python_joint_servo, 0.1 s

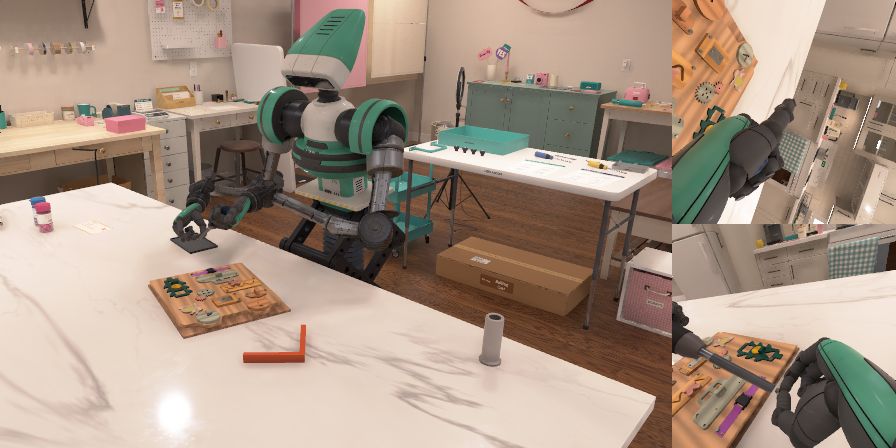R joints 2 18 -4 118 47 -53 29, 492 -107 79, 13 75 -64, 99 -10 8, 0, tips 18 39 106, 19 52 108, 7 44 65, -10 42 58, -21 41 53. L joints 35 23 -58 116 137 74 34, 553 34 234, 86 -29 41, -50 -51 70, 0, tips 65 -95 80, 22 -37 72, 5 -36 73, -11 -29 65, -28 -39 71. Torso joints 225. Base. Camera 1409 1269 713, -70 -63 -34, -68 74 2
right.servo_j([0.033, 0.318, -0.061, 2.065, 0.822, -0.930, 0.499])
right.gripper.move(0.000)
right.move_thumb(0.018, 0.039, 0.106)
right.move_index(0.019, 0.052, 0.108)
right.move_middle(0.007, 0.044, 0.065)
right.move_ring(-0.010, 0.042, 0.058)
right.move_little(-0.021, 0.041, 0.053)
left.servo_j([0.614, 0.400, -1.019, 2.028, 2.399, 1.296, 0.589])
left.gripper.move(0.000)
left.move_thumb(0.065, -0.095, 0.080)
left.move_index(0.022, -0.037, 0.072)
left.move_middle(0.005, -0.036, 0.073)
left.move_ring(-0.011, -0.029, 0.065)
left.move_little(-0.028, -0.039, 0.071)
torso.move(0.225)
base.move(0.000, 0.000, 0.000)

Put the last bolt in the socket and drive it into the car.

right.servo_j([0.032, 0.318, -0.061, 2.066, 0.821, -0.929, 0.499])
right.move_thumb(0.018, 0.042, 0.104)
right.move_index(0.020, 0.049, 0.106)
right.move_middle(0.007, 0.044, 0.066)
left.servo_j([0.614, 0.399, -1.017, 2.031, 2.405, 1.298, 0.585])
left.move_thumb(0.065, -0.096, 0.080)
left.move_index(0.022, -0.038, 0.067)
left.move_middle(0.005, -0.037, 0.067)
left.move_ring(-0.011, -0.031, 0.061)
left.move_little(-0.028, -0.040, 0.068)
